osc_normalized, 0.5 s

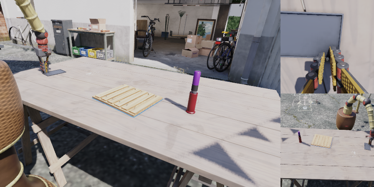R 613 340 25, 2 15 -99, -99 13 0, 11. Base. Camera -214 -897 437, 82 40 -41, 45 -89 4

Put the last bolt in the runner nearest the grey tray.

[0.001, 0.002, 0.002, 0.000, 0.000, 0.000, 0.97, 0.000, 0.000, 0.000]
